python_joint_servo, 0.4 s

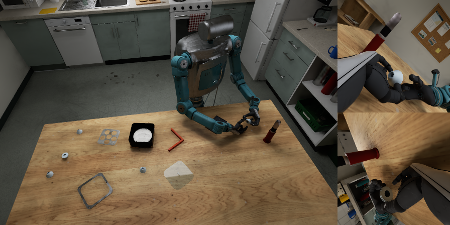R joints 34 12 -24 75 82 -61 84, 544 -1 827, -1 98 20, 38 19 -91, 38, tips 15 10 125, 15 83 126, 6 44 74. L joints 22 10 -19 79 102 -37 -2, 544 18 829, 0 -100 -6, -100 0 0, 21, tips 17 -22 107, 17 -71 107, 6 -45 63. Torso joints 253. Base. Camera 989 -879 1902, -57 34 -75, 53 84 -3
right.servo_j([0.587, 0.214, -0.416, 1.314, 1.430, -1.069, 1.458])
right.gripper.move(0.038)
right.move_thumb(0.015, 0.010, 0.125)
right.move_index(0.015, 0.083, 0.126)
right.move_middle(0.006, 0.044, 0.074)
left.servo_j([0.387, 0.174, -0.328, 1.380, 1.776, -0.641, -0.034])
left.gripper.move(0.021)
left.move_thumb(0.017, -0.022, 0.107)
left.move_index(0.017, -0.071, 0.107)
left.move_middle(0.006, -0.045, 0.063)
torso.move(0.253)
base.move(0.000, 0.000, 0.000)

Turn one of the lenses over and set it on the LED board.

right.servo_j([0.609, 0.206, -0.475, 1.308, 1.431, -1.021, 1.486])
left.servo_j([0.387, 0.173, -0.327, 1.377, 1.777, -0.642, -0.036])
left.gripper.move(0.006)
left.move_thumb(0.017, -0.031, 0.104)
left.move_index(0.018, -0.063, 0.104)
